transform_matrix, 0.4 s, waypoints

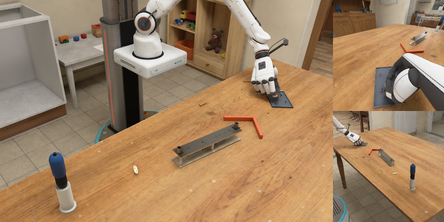R 711 249 15, 47 21 -85, 35 -93 -4, 0, tips 25 56 154, 27 76 156, 9 62 97, -14 58 86, -30 57 78. Base. Camera 1223 -973 717, -60 58 -55, 69 73 1
matrix: 0.806 0.355 0.474 0.711 0.286 -0.934 0.213 0.249 0.519 -0.035 -0.854 0.015; gripper: 0.000; thumb: 0.025 0.056 0.154; index: 0.027 0.076 0.156; middle: 0.009 0.062 0.097; ring: -0.014 0.058 0.086; little: -0.030 0.057 0.078
base: 0.000 0.000 0.000

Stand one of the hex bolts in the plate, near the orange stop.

matrix: 0.806 0.355 0.474 0.711 0.286 -0.934 0.213 0.246 0.519 -0.035 -0.854 0.023; thumb: 0.025 0.058 0.153; index: 0.027 0.075 0.155
